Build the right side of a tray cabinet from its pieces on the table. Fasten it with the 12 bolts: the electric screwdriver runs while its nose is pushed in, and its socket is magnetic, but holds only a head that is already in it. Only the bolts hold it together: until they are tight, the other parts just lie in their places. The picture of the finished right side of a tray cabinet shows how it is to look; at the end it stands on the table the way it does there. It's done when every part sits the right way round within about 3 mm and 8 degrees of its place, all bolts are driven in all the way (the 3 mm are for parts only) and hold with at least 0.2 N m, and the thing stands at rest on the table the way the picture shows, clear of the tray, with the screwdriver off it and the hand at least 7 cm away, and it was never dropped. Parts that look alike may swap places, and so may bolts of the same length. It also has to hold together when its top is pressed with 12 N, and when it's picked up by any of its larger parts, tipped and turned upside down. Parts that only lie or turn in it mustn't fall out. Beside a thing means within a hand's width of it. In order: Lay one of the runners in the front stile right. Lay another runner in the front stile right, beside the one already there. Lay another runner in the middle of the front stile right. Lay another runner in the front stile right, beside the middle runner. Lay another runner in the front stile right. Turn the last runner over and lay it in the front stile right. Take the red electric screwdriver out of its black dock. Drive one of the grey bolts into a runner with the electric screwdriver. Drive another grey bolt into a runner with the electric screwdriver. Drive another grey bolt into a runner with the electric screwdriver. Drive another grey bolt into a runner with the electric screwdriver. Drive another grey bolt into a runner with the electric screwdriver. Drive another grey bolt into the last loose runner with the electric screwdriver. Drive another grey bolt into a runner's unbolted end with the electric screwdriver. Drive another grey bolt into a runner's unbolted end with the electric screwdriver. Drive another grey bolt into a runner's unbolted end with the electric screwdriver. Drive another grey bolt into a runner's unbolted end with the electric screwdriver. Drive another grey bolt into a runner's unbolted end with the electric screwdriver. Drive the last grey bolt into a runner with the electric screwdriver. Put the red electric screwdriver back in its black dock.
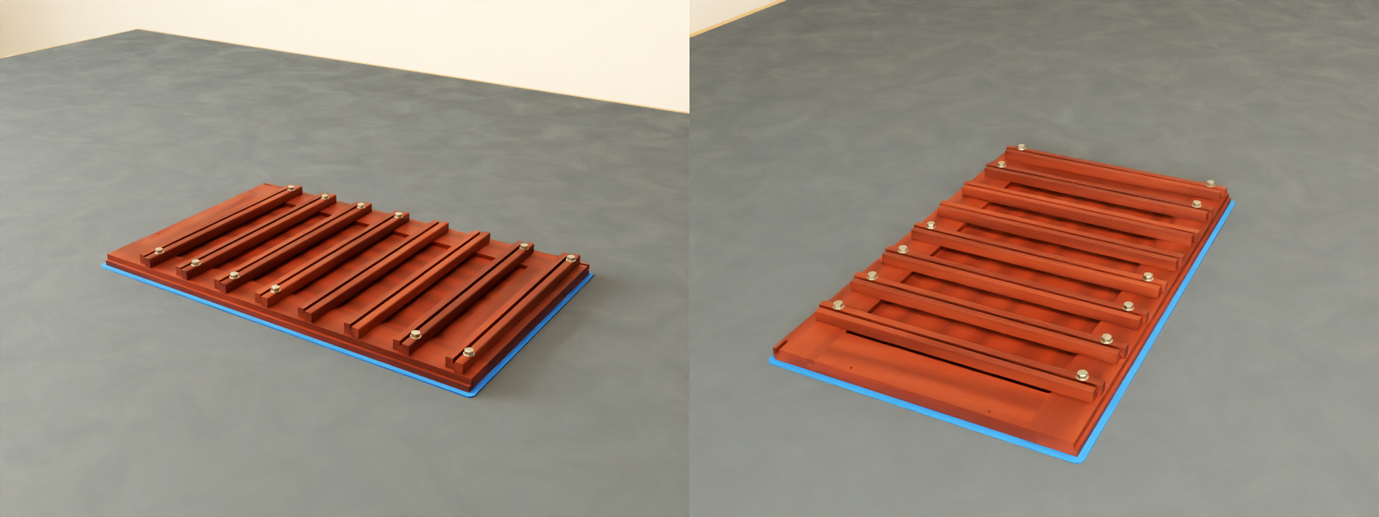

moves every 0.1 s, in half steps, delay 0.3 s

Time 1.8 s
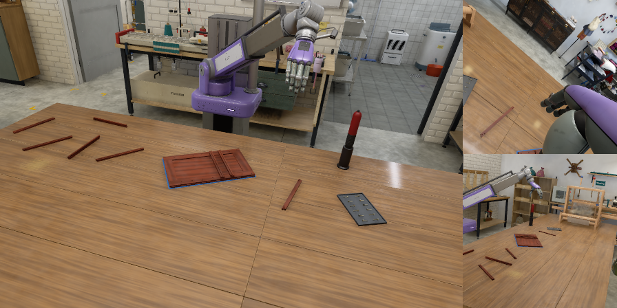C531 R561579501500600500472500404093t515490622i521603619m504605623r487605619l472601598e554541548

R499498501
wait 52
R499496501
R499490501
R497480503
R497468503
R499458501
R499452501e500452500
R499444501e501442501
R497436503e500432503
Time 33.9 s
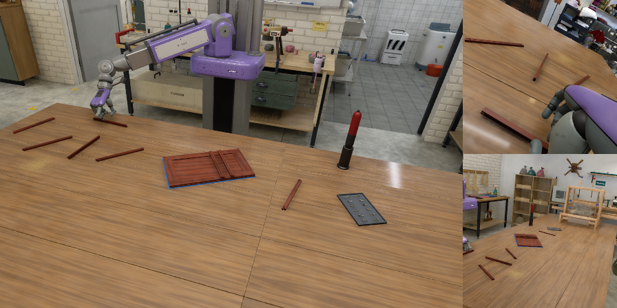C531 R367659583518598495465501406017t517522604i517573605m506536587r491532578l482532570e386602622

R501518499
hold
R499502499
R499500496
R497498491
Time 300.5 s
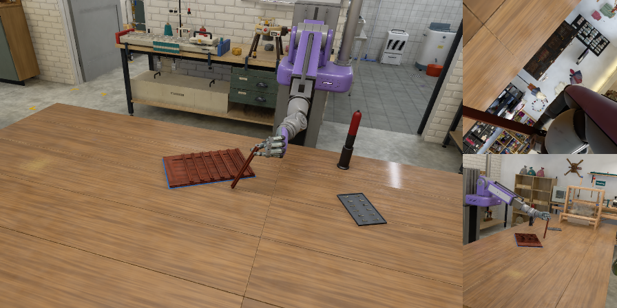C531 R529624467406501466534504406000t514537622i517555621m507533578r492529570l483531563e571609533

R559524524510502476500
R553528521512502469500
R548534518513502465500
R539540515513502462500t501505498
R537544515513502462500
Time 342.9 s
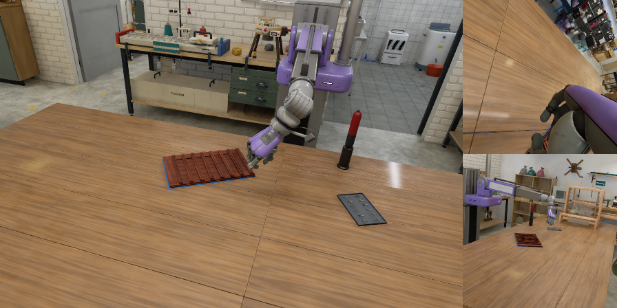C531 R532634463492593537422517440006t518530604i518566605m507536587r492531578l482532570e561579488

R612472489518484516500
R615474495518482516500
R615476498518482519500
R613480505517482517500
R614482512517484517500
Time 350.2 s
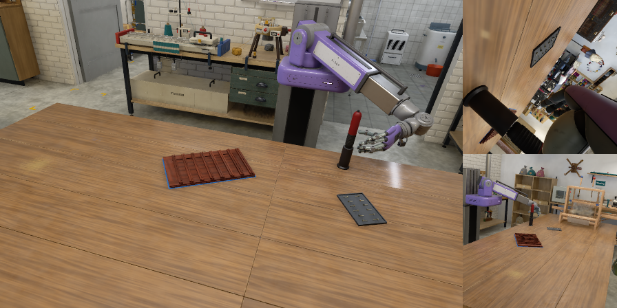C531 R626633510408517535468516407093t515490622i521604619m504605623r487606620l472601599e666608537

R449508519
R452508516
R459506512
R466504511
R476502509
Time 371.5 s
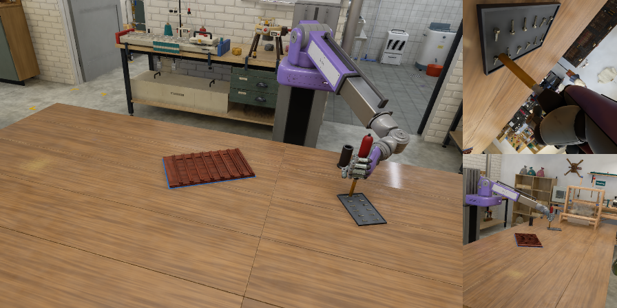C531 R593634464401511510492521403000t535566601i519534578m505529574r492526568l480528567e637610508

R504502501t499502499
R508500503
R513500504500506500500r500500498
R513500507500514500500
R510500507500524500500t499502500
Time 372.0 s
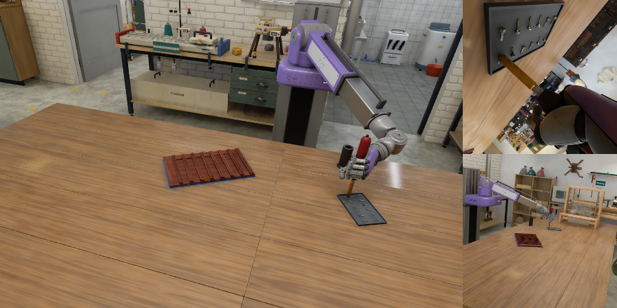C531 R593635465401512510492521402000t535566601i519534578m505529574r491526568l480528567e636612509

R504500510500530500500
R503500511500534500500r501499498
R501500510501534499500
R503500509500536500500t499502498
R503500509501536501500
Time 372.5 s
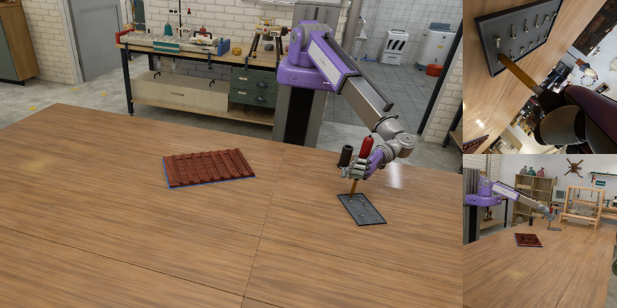C531 R595635467405512529474520406000t535565602i519534578m505529574r491526568l480528567e641612501

R501500510501532501500
R498500510500528500500r500500497
R491500511500520500500t499502499
R481500512
R477500511501502501500
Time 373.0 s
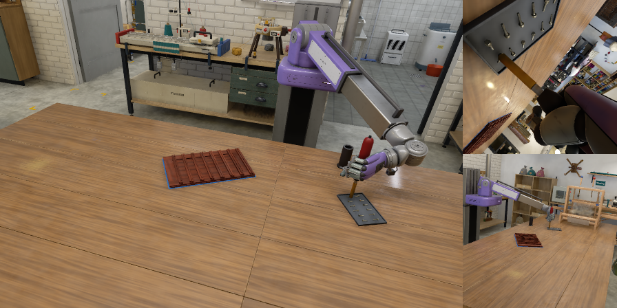C531 R596635470415512551452521415000t535565602i519534578m505529574r492526568l480528567e643612491

R479498510501496501500r499501498
R484498504501488501500
R487498498501480501500l502501485
R492498497501476501500
R490500498500474500500r500500498
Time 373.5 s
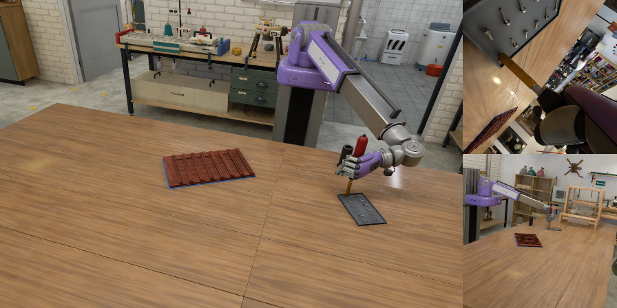C531 R593635472417513555448521417000t535565602i519534578m505529574r492526568l480528567e640612490

R490500498499472501500
R489500497500472500500
R490500498501478501500
R492500500501486501500
R494496500500492500500
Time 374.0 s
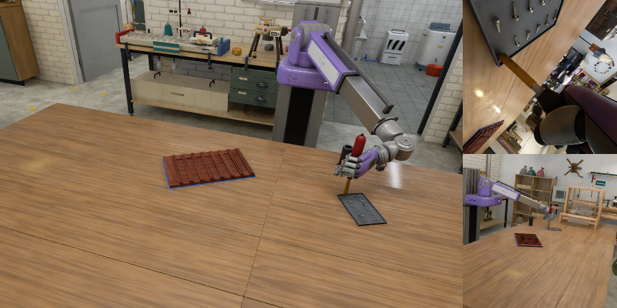C531 R590635470407512534468521407000t535565602i519534578m505529574r491526568l480528566e637612501

R497492500r500500498
R500486500
R504482499
R504486499
R503492500500500500500
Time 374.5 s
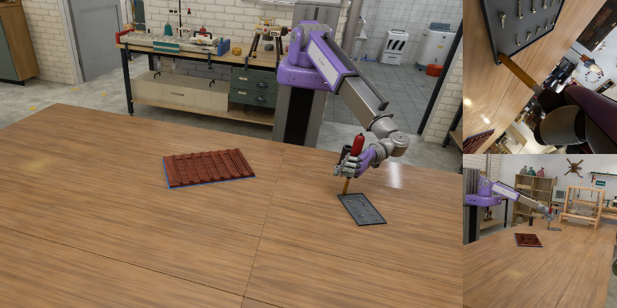C531 R589635469405512528475521406000t535565602i519534578m505529574r492526568l480528566e636611504

hold
hold
R497498503
hold
hold
hold
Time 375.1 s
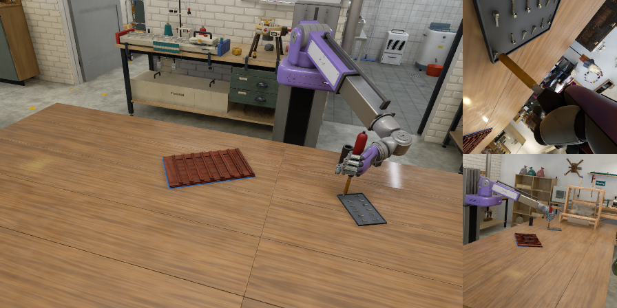C531 R590633469405511528475521406000t535565602i519534578m505529574r492526568l480528566e637610503

Rt499503499
hold
Rl501501486
hold
hold
Rt499502498r500499498l502501486
hold
hold
hold
hold
Rr500500498
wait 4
Rr500501498
hold
hold
Rt499502499
hold
hold
hold
Rr499500498
hold
Rl502501485
R503498500t499502500
R514502500
R521506499
R516510502
R506512503t498502498
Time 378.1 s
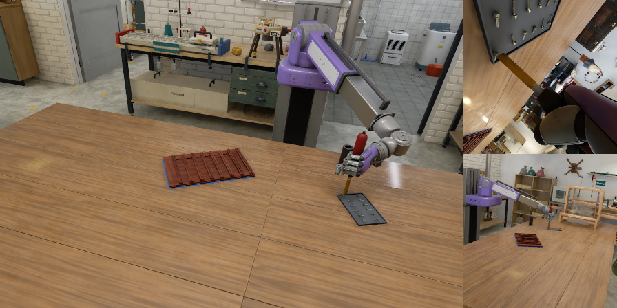C531 R591633468405511528475521406000t535565602i519534578m505529574r491526568l480528566e637610503

R499510504
R499504501
R499500501
Rl502501486
Rr500499499
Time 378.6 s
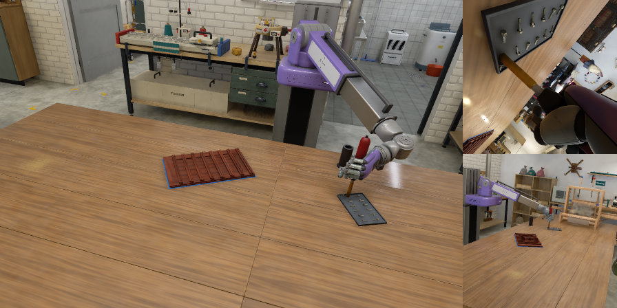C531 R593636468405511528475521406000t535565602i519534578m505529574r491526568l480528566e639613503

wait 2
Rl502501486
Rr501500498
Rt499502498
hold
R497496503
R496494504t499502499
R494492506
R491492506r499501498
R489492503
R487494501
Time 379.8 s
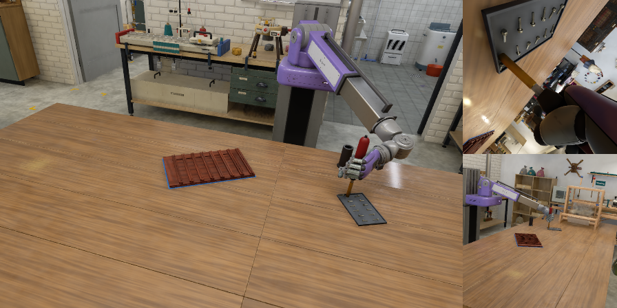C531 R593636469405511528475521406000t535565601i519534578m505529574r492526569l480528567e639612503

R487496501t499502500
R489498503r500500498
R491496503
R493490501
R491486503
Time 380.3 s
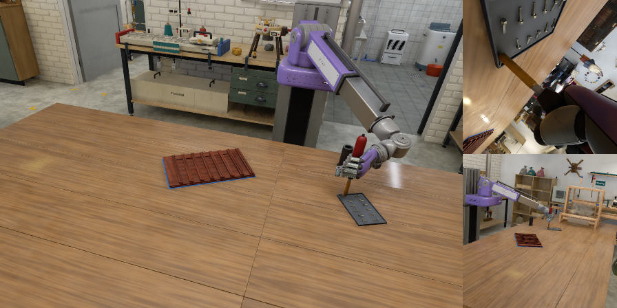C531 R590636469405511528475521406000t535565602i519534578m505529574r492526568l480528567e637612503

R489486503
R489488503t499503498
R487490504
R486492505
R487494504
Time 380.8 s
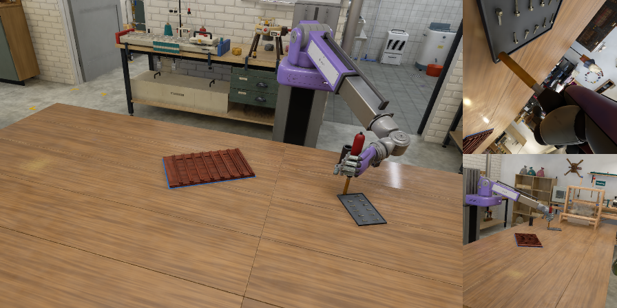C531 R589633469405512528475521406000t535565602i519534578m505529574r492526568l481528567e635610504

R490496504r499499498
R494496503
R496494501
R496492501
R493490501r500500498
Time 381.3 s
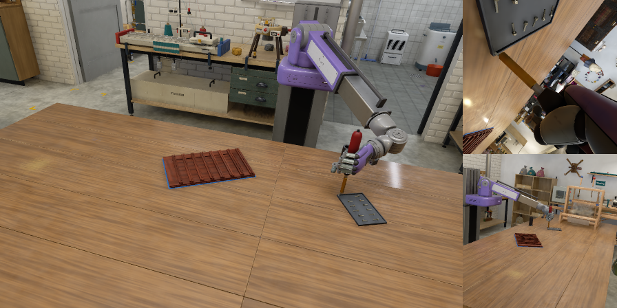C531 R586632469405513528475521405000t535565602i519534578m505529574r491526568l480528567e633609504

R487492498
R486496497
hold
hold
hold
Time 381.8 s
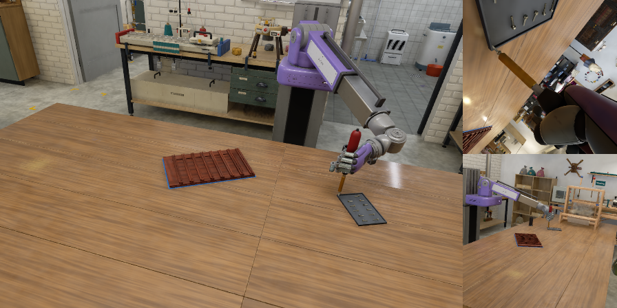C531 R584631469405511528475521406000t535565602i519534578m505529574r491526568l480528567e632608504

R497496503
Rt499502498
hold
hold
hold
Rr500501499
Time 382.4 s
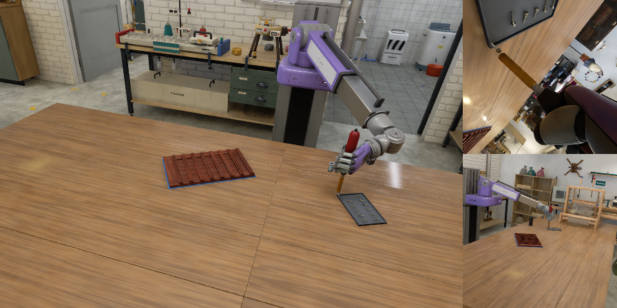C531 R584631469405511528475521406000t535565601i519534578m505529574r492526568l480528567e631608504

hold
hold
Rr500500498
R500496503
R503496503
R506496503t499502499
R506496503
R506496503
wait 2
Rt499502500
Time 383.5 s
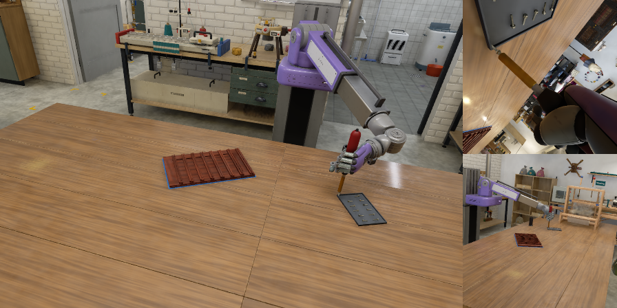C531 R585631469405511528475521406000t535565601i519534578m505529574r492526568l480528567e632608504

hold
hold
hold
hold
Rt499503498r500499498
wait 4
R499498501
R499500501
hold
R500500503r499500498
hold
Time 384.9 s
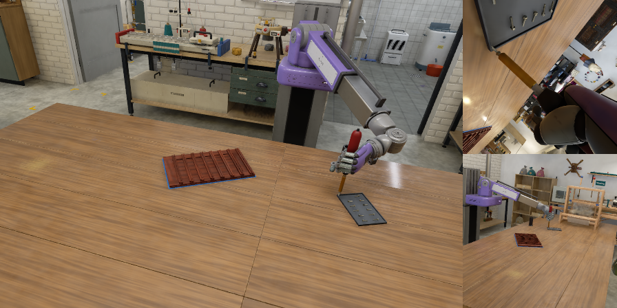C531 R585631469405511528475521406000t535565602i519534578m505529574r492526568l480528567e633608504

R499500501
R497500503
hold
Rr500501499
R499500501
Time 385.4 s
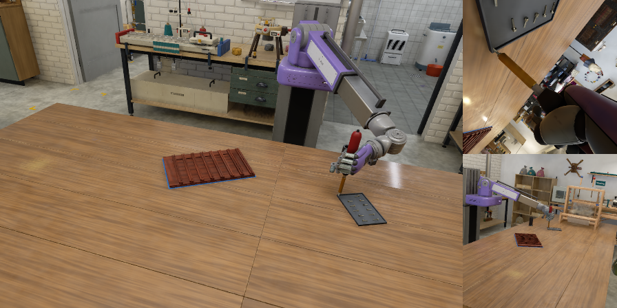C531 R585632469405511528475521406000t535565602i519534578m505529574r491526568l480528567e633609504

Rt498503498
R499500501r500500498
hold
R499500501
Rt499502498
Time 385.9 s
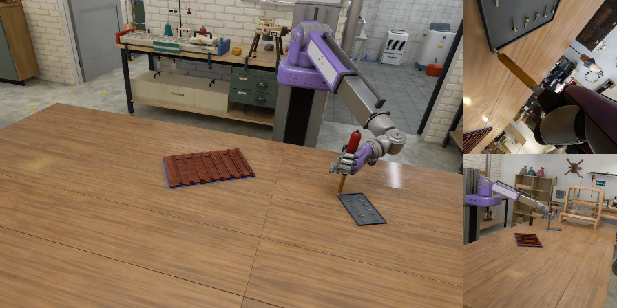C531 R585632469405512528475521406000t535565602i519534578m505529574r491526569l480528567e632609504

hold
hold
hold
hold
R499498501
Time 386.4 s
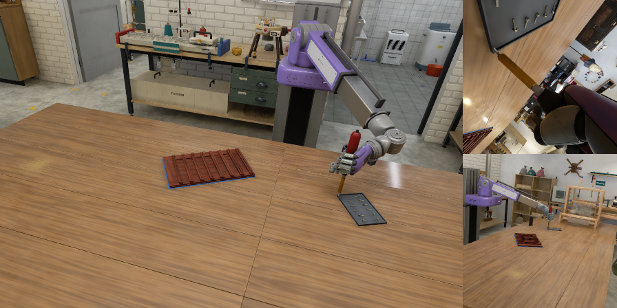C531 R585632469405512528475521406000t535565601i519534578m505529574r492526568l480528567e632609504

R500492503
R499488501t499502499
R494486500
R490490498
hold
hold
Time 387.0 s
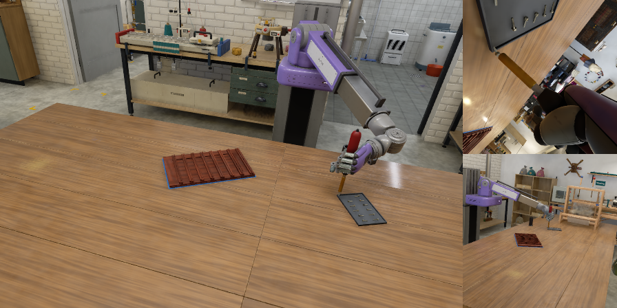C531 R585631469405512528475521406000t535565601i519534578m505529574r492526568l480528567e632608504

hold
Rt499502500
Rr500499498
hold
hold
hold
Rr500500498
Rt499503498
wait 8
Rr500501498
hold
Rt499502498
hold
hold
hold
hold
Rr499500499
hold
hold
hold
R497494503r500499498
R499490501
R503486497501500496500l502501485
R513482490503500492500
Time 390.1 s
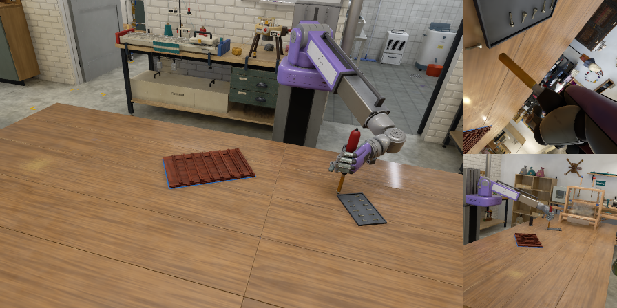C531 R584631469405511528475521406000t535566601i519534578m505529574r491526568l480528567e632608504

R523484483509500486500
R533488477512500480500t499502500
R539490471513500479500
R543492470515500478500r500500499
R543494472515502478500
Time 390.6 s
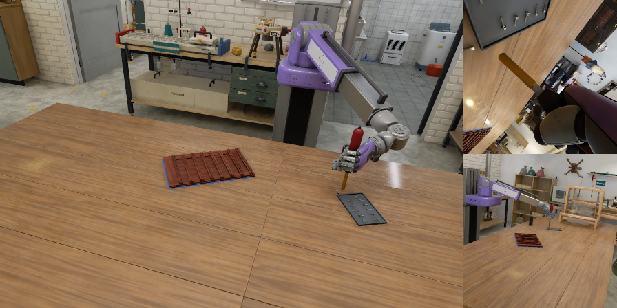C531 R587628467405515528476525406000t535566601i519534578m505529574r492526568l480528566e633604501

R543494475515502478500
R536494482512502480500t498502498
R526494489509502486500l501501486
R514496495504502490500
hold
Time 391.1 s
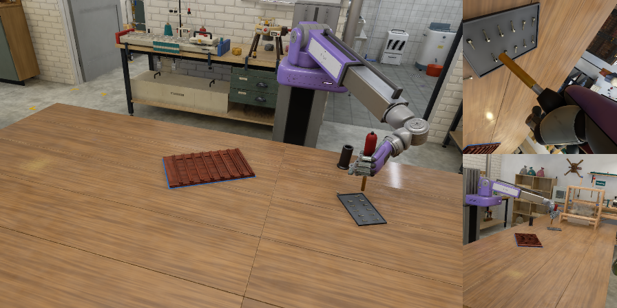C531 R597628459409527532480541411000t535565602i519534578m505529574r492526568l480528566e639595491

Rt499502499l502501486
Rr500501498
hold
hold
hold
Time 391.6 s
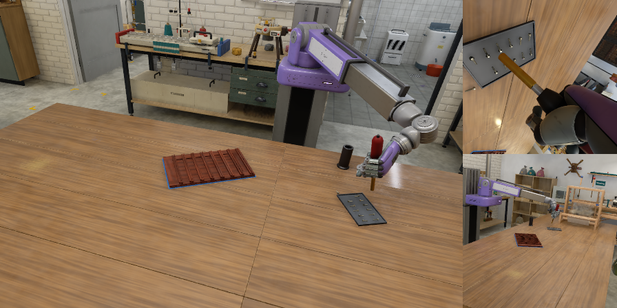C531 R601628457411531534483546413000t535565602i519534578m505529574r492526568l480528566e641592487

hold
Rr500500498
hold
hold
hold
Rr500499499
hold
hold
hold
Rr499500498
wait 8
Rr500500498
hold
hold
hold
hold
hold
Rr500501499
hold
R500496503499498501500
R499496504497494503500
R497494506494488506500r500500498
R497494508491482508500l502501486
R498494510488476511500
R500494514487474512500
R501494516486474511500
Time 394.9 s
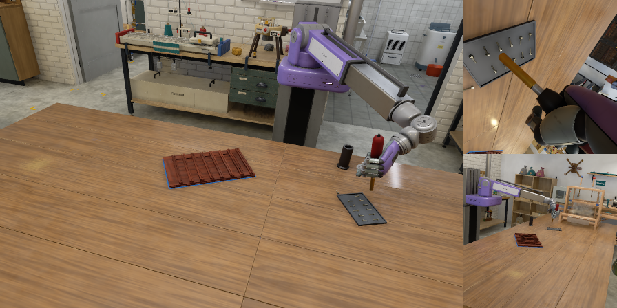C531 R601628458409530530485544412000t535565602i519534578m505529574r492527569l480528566e641593490

R501496516484474512500t500503499
R504498516484474512500r500499498
R507500516484474512500
R510502516484476510500
R508510517486478508500t499502498
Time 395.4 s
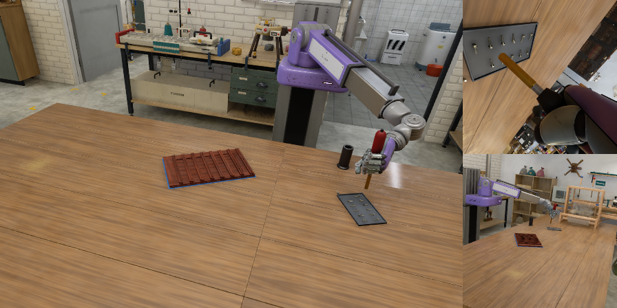C531 R601627460402520505502532405000t535565602i519534578m505529574r492526568l481528566e640599507

R505516514490484507500
R503522511494490503500
R501522504497496500500
R500518503t498502499
R499510501
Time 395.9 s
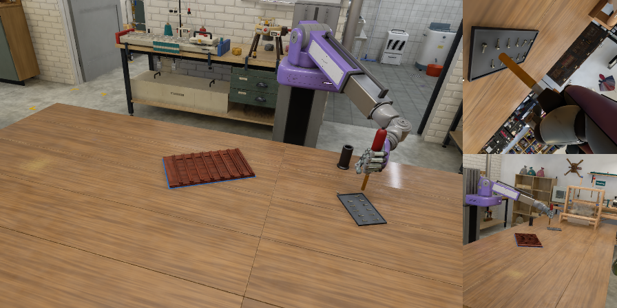C531 R603629462402511486516522404000t536566601i519534578m505529574r492526568l481528566e639607518

hold
hold
Rt499501500r499500499
hold
hold
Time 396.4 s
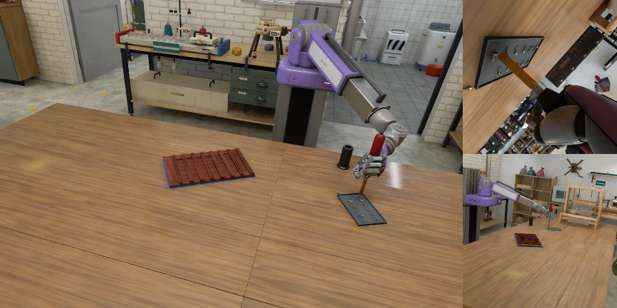C531 R603633462402510485517522404000t535566602i519534578m505529574r492526568l480528566e639609518

Rl502501487
hold
hold
hold
Rr500501499
hold
hold
Rl501501487
Rr500500498
hold
hold
Rt499502499l502501487
hold
Rr500499498
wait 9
Rt498502498
hold
R497498503r500500499
R494504506
R491508506
R493510504
R497508503t499501500
R500502503500502497500
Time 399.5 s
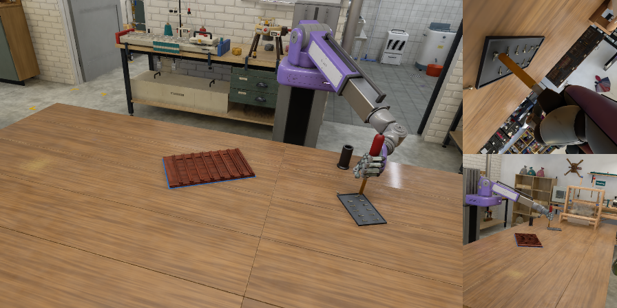C531 R603633462402510485517522404000t535566601i519534578m505529574r492526568l481528567e639610518

R500500503500508497500
R498500507500520500500
R500500508500528500500
R501500510500532500500
R497498508500532500500
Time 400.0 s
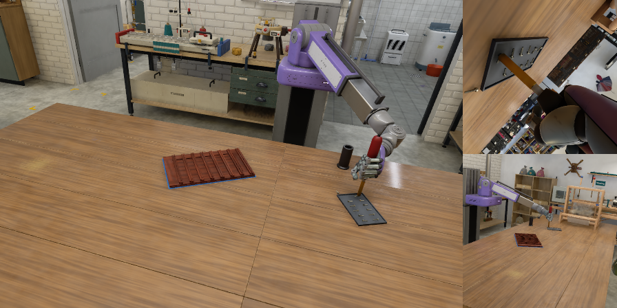C531 R602635463401511488514521403000t535565602i519534578m505529574r492526568l480528567e640611517

R490498507500528500500
R477498505500518500500r499500498
R465500506500510503500
R457500505t499502499
R457500505
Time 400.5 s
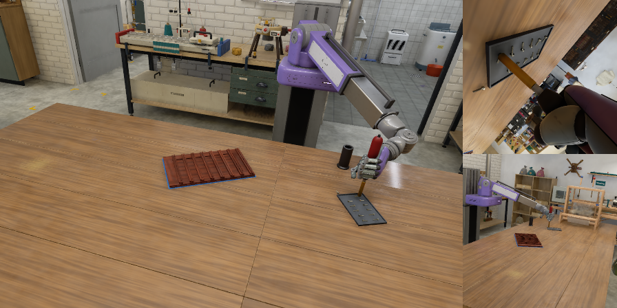C531 R602635466401512511492521403000t535565602i519534578m505529574r492526568l480528567e644611509

R463498505500500500500
R470498504r500500498
R477498502
R482500501
R484500501
